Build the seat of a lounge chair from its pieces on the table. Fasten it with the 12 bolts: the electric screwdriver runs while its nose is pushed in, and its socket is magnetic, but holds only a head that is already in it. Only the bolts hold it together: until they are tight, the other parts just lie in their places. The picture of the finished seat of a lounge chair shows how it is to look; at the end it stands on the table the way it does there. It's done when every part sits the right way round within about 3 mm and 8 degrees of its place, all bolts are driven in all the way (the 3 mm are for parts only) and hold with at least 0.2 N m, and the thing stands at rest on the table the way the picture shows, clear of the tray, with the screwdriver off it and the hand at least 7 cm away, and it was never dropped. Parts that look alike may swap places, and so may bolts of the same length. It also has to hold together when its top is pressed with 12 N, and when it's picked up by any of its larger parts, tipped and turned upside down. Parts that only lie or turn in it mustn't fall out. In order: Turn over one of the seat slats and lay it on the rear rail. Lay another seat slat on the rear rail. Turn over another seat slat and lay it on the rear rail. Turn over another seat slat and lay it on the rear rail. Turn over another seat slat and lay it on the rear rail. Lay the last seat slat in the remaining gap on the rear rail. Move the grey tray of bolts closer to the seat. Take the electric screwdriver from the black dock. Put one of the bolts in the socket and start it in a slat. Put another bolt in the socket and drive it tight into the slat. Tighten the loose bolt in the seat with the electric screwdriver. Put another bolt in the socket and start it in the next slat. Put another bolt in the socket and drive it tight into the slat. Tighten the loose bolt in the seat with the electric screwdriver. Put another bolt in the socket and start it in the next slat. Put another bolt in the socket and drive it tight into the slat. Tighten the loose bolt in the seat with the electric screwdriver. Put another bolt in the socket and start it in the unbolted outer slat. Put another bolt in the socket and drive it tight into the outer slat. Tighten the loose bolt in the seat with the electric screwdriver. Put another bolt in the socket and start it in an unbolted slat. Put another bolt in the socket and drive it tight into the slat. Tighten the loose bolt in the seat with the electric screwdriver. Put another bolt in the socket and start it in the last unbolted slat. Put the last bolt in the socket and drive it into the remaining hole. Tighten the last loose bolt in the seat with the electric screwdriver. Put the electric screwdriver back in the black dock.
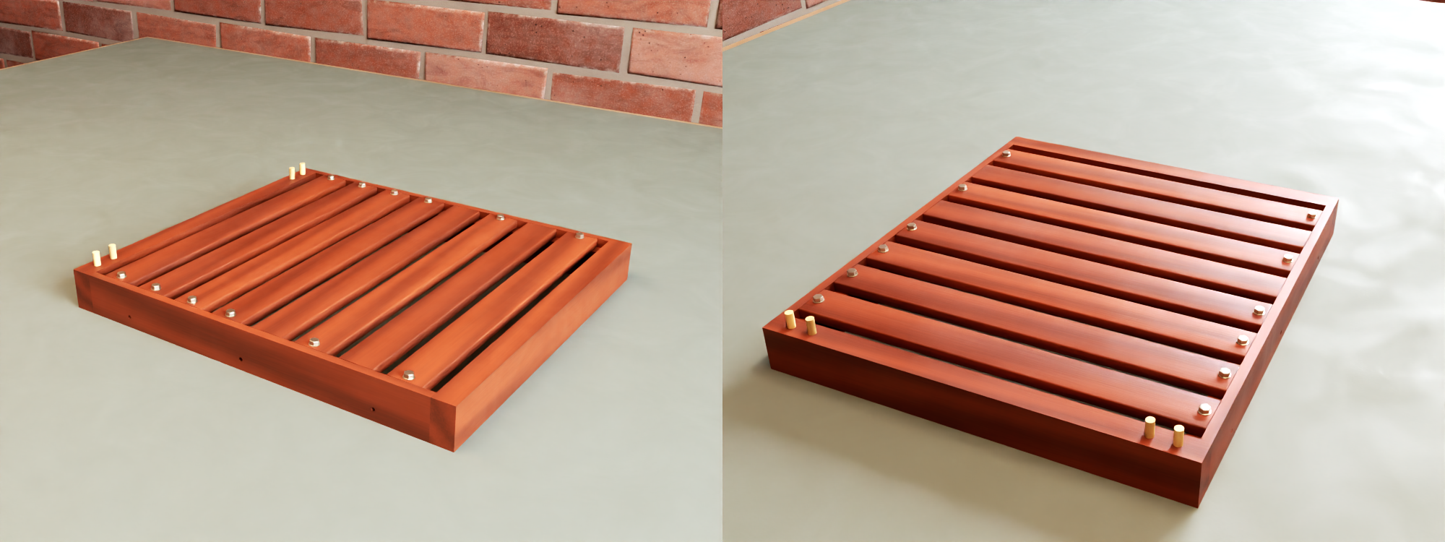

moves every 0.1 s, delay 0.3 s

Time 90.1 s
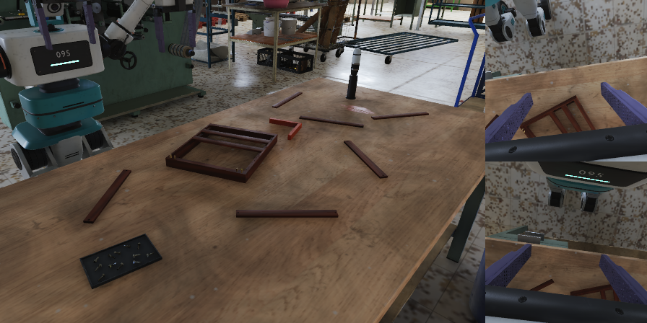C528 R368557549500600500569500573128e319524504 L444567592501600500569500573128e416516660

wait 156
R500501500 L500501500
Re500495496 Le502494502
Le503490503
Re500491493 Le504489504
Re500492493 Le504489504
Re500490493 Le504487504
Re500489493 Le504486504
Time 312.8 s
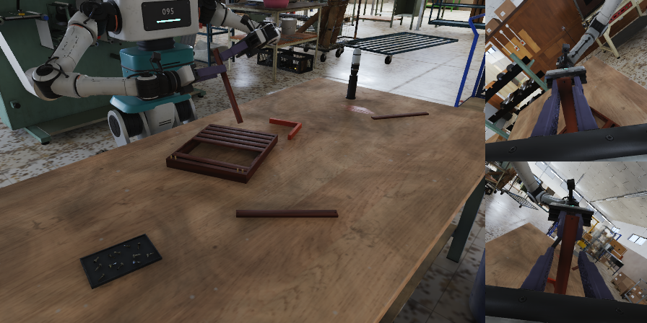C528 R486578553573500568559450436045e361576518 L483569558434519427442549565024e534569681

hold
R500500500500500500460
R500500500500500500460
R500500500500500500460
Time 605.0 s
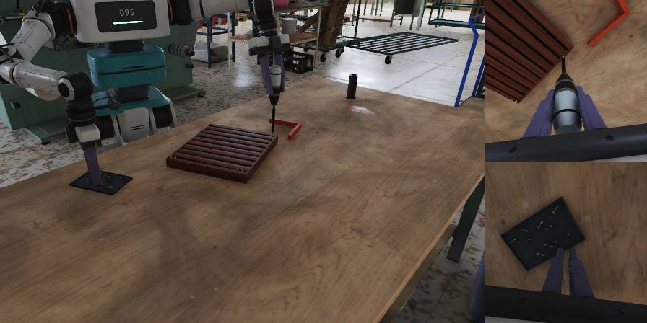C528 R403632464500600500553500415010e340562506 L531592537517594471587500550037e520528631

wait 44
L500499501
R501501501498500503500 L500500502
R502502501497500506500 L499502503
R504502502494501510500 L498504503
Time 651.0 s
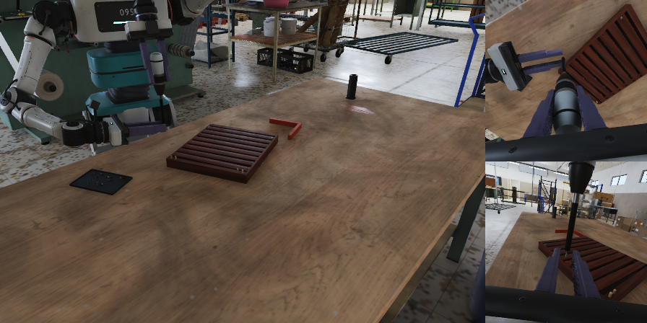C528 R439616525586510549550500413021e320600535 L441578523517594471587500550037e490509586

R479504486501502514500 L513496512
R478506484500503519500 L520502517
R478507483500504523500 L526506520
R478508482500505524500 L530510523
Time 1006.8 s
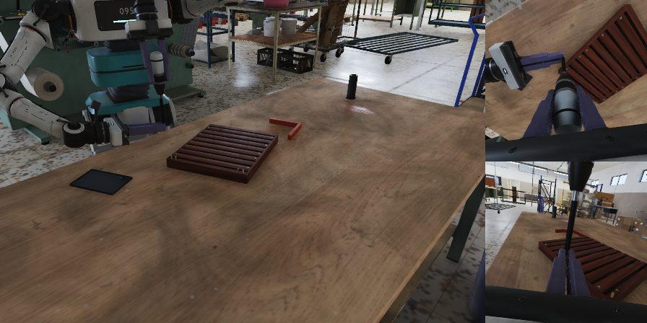C528 R440616525586510549550500413015e317584521 L440578524517594470587500550037e493518583

R497501499 L500496500
R494500496501500502500 L500494499
R490500494502501504500 L502493498
R489501492504501508478 L506494496
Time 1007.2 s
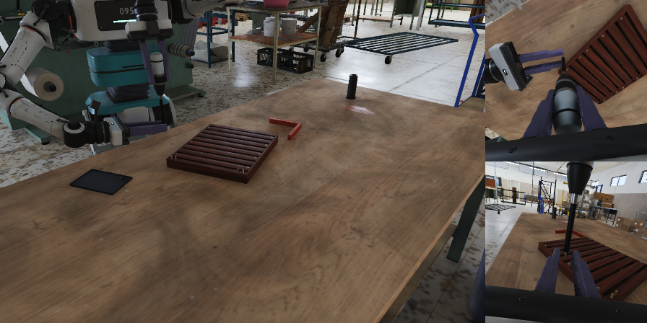C528 R440616525586510549550500413022e317584521 L441579523517594470587500550037e493519583

R489503489507502513500 L512498493
R490503487510504518500 L517505489
R491505487513506523500 L521513485
R493506487514508526500 L522519484
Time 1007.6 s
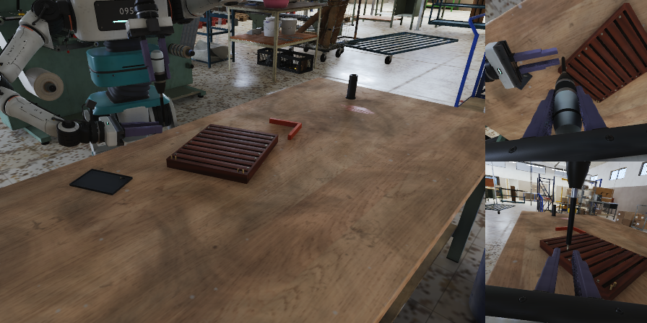C528 R436616523586514549549506413022e314581520 L442577522517594470587500550037e493518584

R494507487515510528500 L520521486
R494506487515512528500 L516521489
R493506487514513528500 L510517493
R493506487513515527500 L504513497
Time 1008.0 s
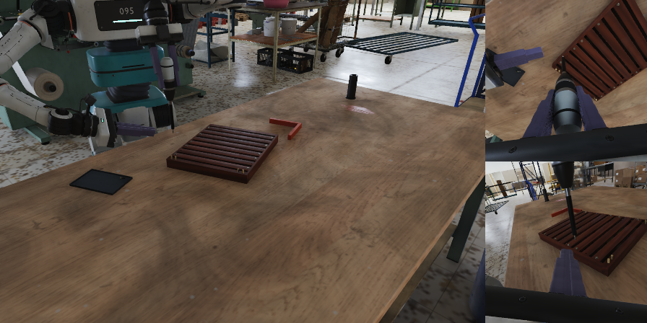C528 R432618517582533546534536413000e312570515 L450582516517594470587500550037e496522585

R493506487512517527500e513464487 L501508500
R493506487511518527500 L500504501
R492505486510520526500
R492505486508521525500
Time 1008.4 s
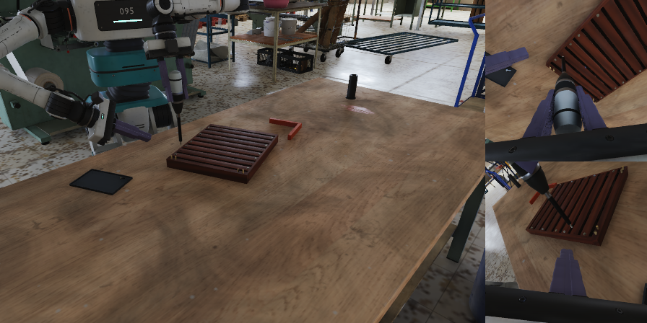C528 R429621511572557540497560420000e315557509 L455590513517594470587500550037e498527586

R492504486507522524500 L499498500
R492504486506524524500
R491504486505525523500
R491504486503526522500
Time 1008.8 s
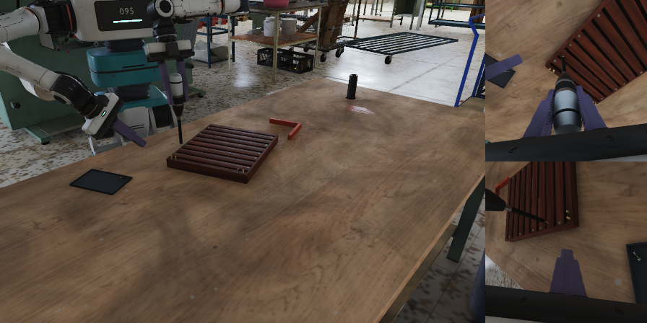C528 R426623505556577531451561437000e322542504 L455592513517594470587500550037e498527586

R492504486501527521500e529478501
R492504486500527520500e527485502
R491503486499528519500e525492502 Le499497500
R491503486497527518500e524498501
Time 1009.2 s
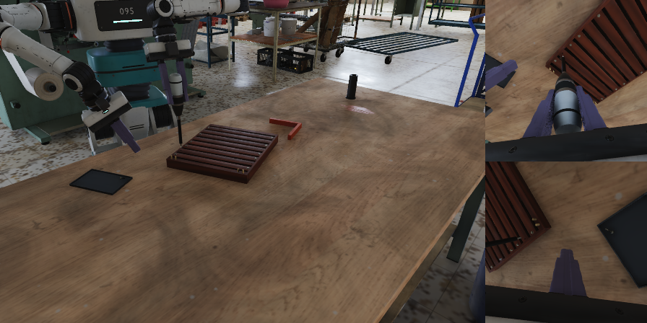C528 R422625499536591519415541467000e333530503 L455592513517594470587500550037e498527586

R493506488496524515500
R494509491496521512500e523501502 L500500501501500500500
R496509493496516509500e516507501
R497509495498510506500
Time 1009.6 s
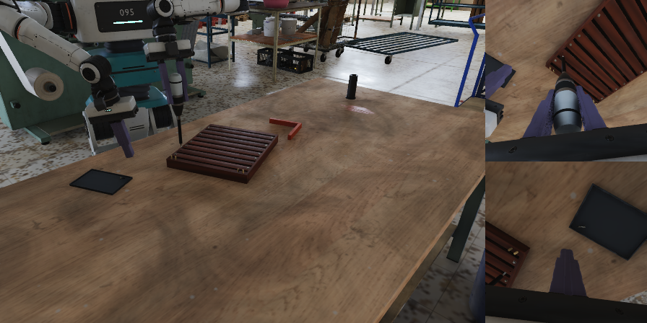C528 R419626493514599507401514505000e344526504 L455591513517594470587500550037e498527586

R498508498499505503500e505508499
R499506499 L500498500
hold
hold
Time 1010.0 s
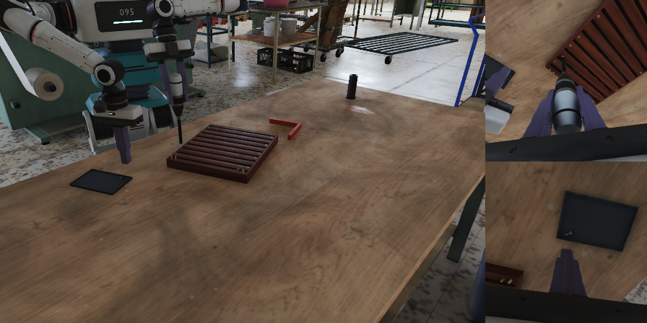C528 R417630490501600500404501529000e352528504 L455592513517594471586500550037e497527585

hold
hold
hold
hold
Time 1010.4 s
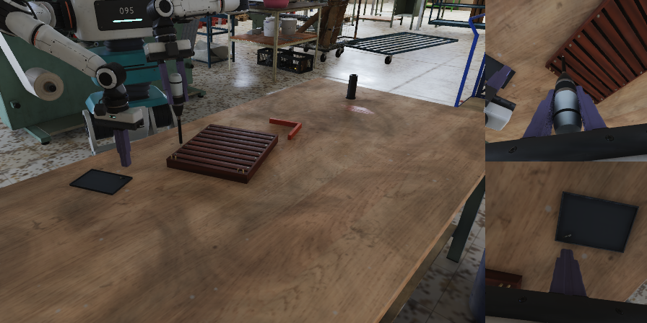C528 R417632489500600500405500530000e352529504 L455592513517594471587500550037e497526585

hold
hold
hold
hold
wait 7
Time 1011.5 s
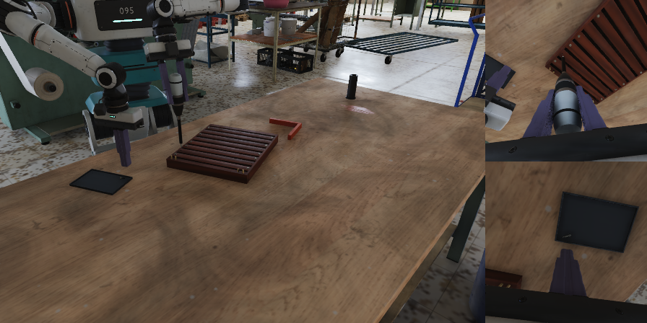C528 R417632489500600500405500530000e352529504 L455592513517594471587500550037e497526585

hold
hold
hold
hold
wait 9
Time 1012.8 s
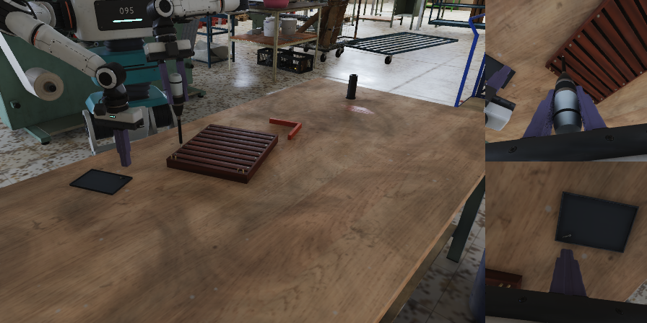C528 R417632489500600500405500530000e352529504 L455592513517594471587500550037e497526585

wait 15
R499501499 L499500501
R498505496500501500500 L498501501
R498509493500502500500 L498503502
R497512492 L499505502
R498511493500501500500 L499505501
R499509496 L499504500
R500506498 L499504500
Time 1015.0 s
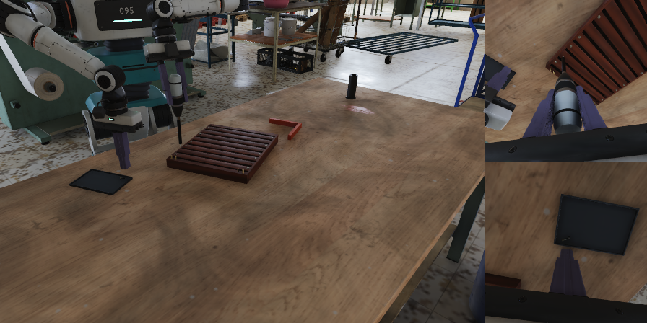C528 R416634488500600500405500531000e352531504 L455593514517594471587500550037e497527585

R499503499 L500504501
R499501498 L500503501
R499500498 L500502500
R499500498 L500502500
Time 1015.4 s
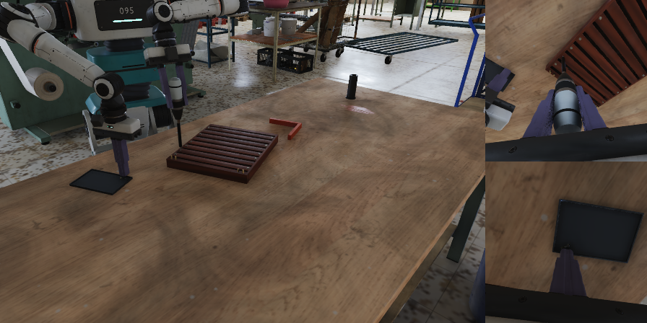C528 R415638486500600500405500532000e353534504 L455595514517594471586500550037e498528585

R499500498
R499500498
R500500498
R500500498
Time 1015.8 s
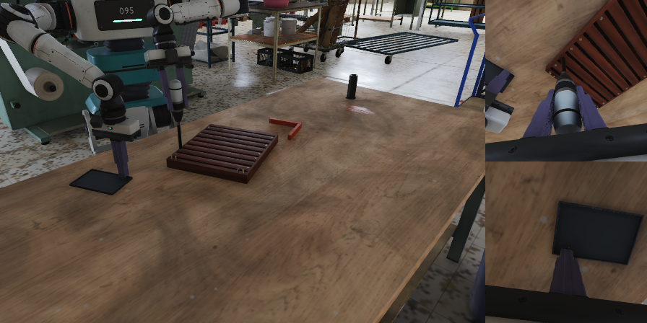C528 R415638485500600500405500532000e353534504 L455597514517594471586500550037e498529585

R499499498
R499499498
R499499497
R499500498
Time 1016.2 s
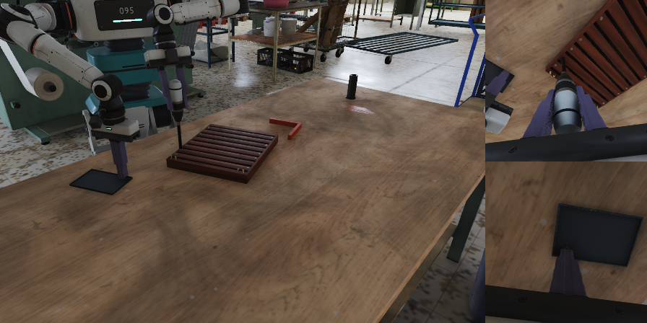C528 R415638484500600500405500532000e353535504 L455597514517594470587500550037e498529585

R499501498
R499501498
R499500498
R499499498
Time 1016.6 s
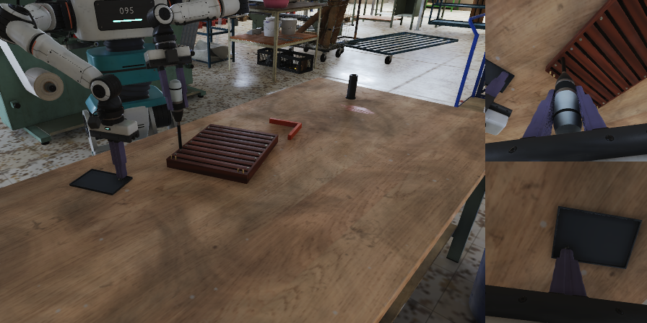C528 R414638483500600500405500532000e352535504 L455597514517594470587500550037e498529585

R499500497
hold
R499500498
R499500498
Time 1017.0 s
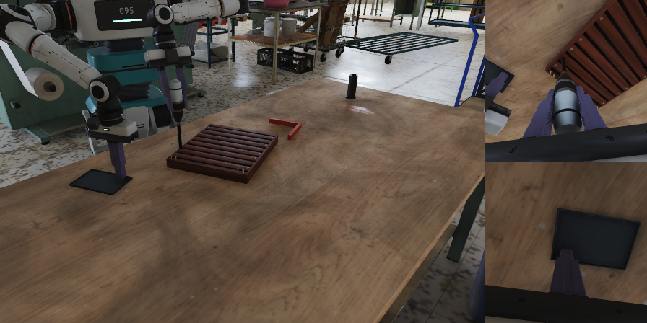C528 R414638482500600500405500532000e352535504 L455597514517594470587500550037e498529585

R500500498
R500499498
R500498500
R500497500
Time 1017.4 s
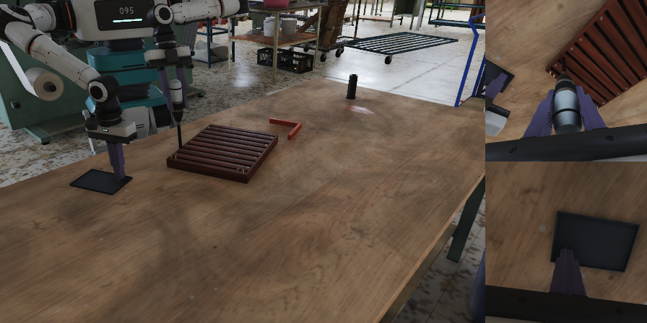C528 R413638481500600500405500532000e352535504 L455597514517594470587500550037e498529585

R500495501
R501494502500501500515
R502495503
R502495503500502500500
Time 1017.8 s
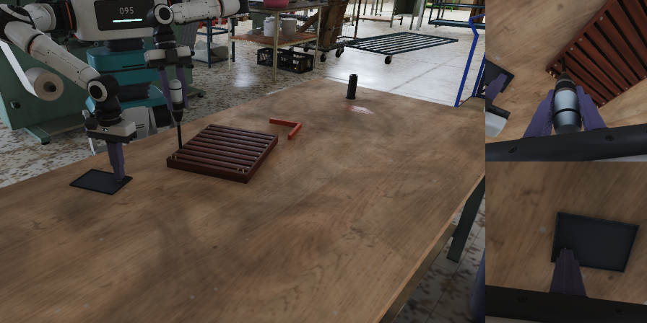C528 R413638481500600500405500532000e352535504 L455597514517594470587500550037e498529585

R503492505500504500500
R504491506500505500500
R504492505
R503495503500502500500
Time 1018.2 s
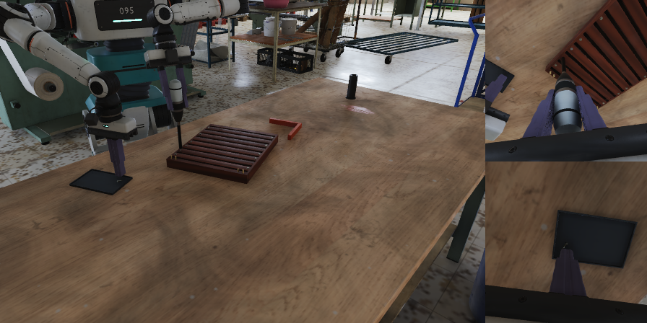C528 R414635482500600500406500534000e351533504 L455597514517594470586500550037e498529585

hold
hold
hold
hold
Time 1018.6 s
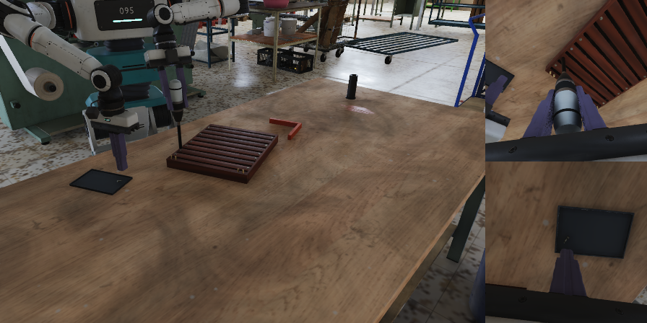C528 R416632484500600499408500539001e352531504 L455597514517594470587500550037e498529585

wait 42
R500500501500500500494
L500499500
L500498500
R500500499501501500500 L500497500
R500501498503503498500 L500497500
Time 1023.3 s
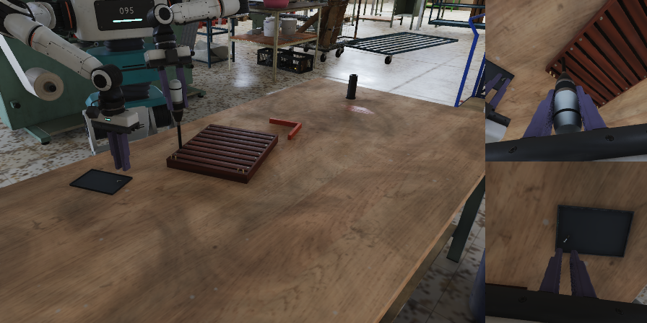C528 R416632484500600500408500539015e352531504 L455597514517594470587500550037e498529585

R500502498506507494500
R500503497509511491500 L500500500
R500504496512514490500 L500502500
R501504495513515490500 L500503500
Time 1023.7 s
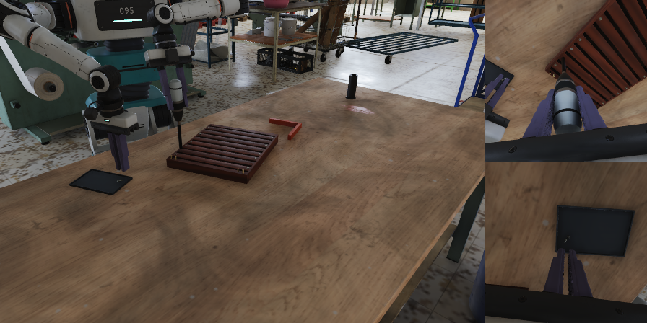C528 R416632483502600503409501542008e351532504 L455596514517594471586500550037e498528585

R501503495514515491500 L500504500
R501504495514513492500 L500506500
R500506496511510493500 L500506500
R500507497507506496500 L500506500
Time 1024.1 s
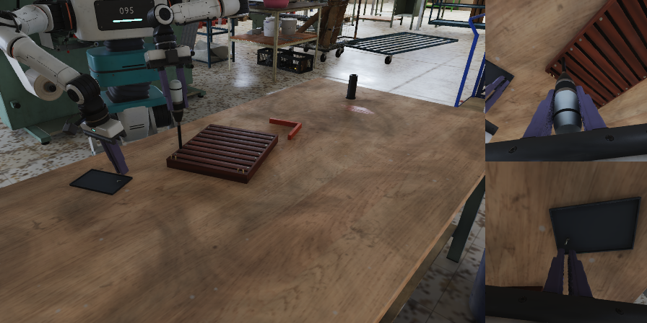C528 R416634482519597518421504561008e344538503 L455597514517594471586500550037e498529585

R500507498503503498500 L500505500
R501507500
R500506500
R500503500500500500492
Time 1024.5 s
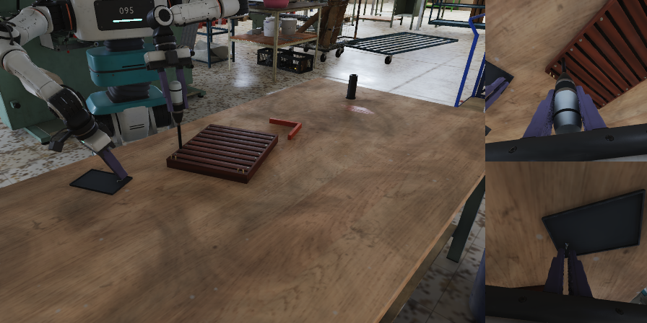C528 R416636480529591529430500571008e342546503 L455598514517594471586500550037e498529585

hold
hold
hold
hold
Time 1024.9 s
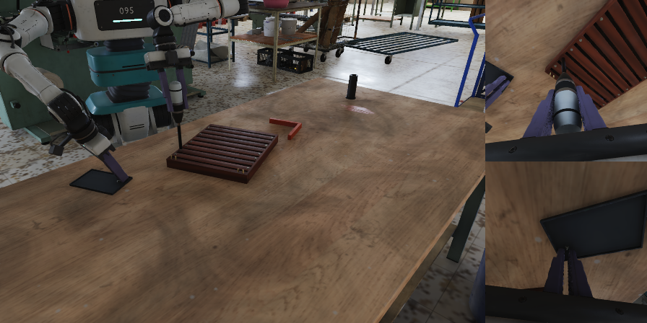C528 R416638480530591529430500571008e342547503 L455598514517594471586500550037e498529585

hold
hold
hold
hold
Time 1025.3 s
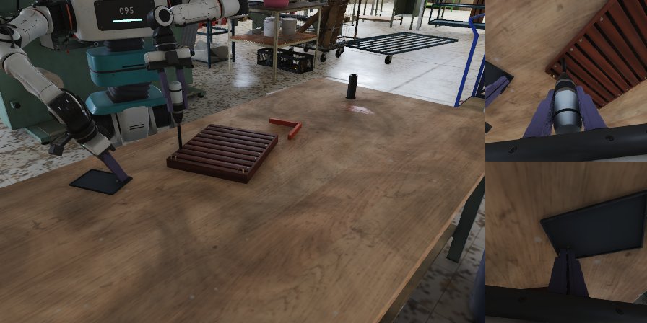C528 R416638480530591529430500571001e342547503 L455598514517594471586500550037e498529585

hold
hold
hold
L500503500
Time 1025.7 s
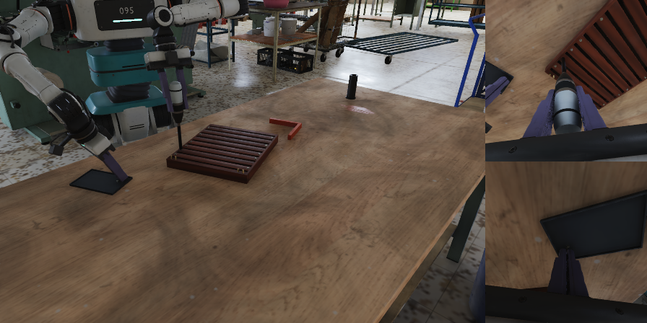C528 R416638480530591529430500571001e342547503 L455598514517594471586500550037e498529585

L500501500
L500500500
L500499500
L500498500
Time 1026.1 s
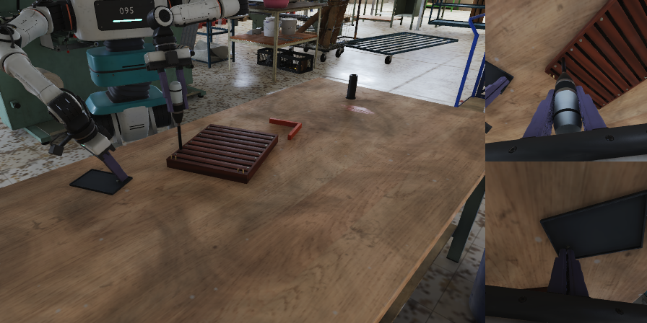C528 R416638480530591529430500571001e342547503 L455598514517594471586500550037e498529585

hold
hold
hold
hold
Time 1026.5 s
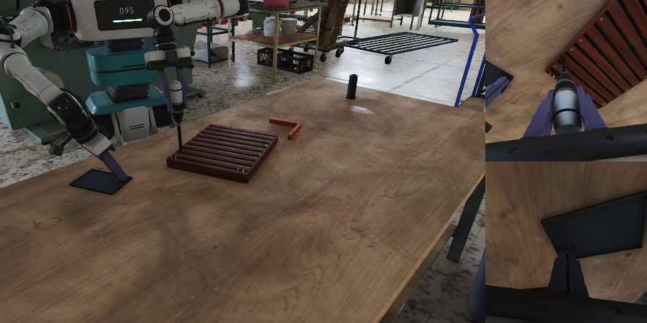C528 R416638480530591529430500571001e342547503 L455598514517594471587500550037e498529585

hold
hold
hold
hold
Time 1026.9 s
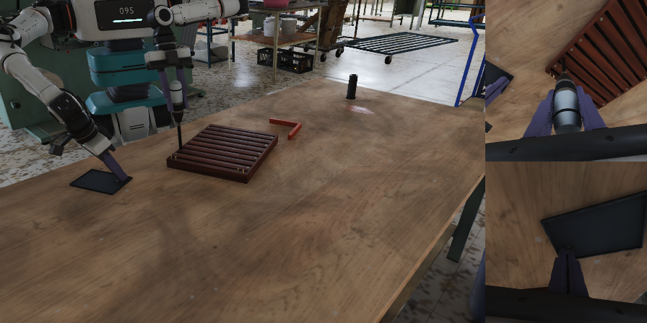C528 R416638480530591529430500571001e342547503 L455598514517594471586500550037e498529585

hold
hold
R498500499
R496500498
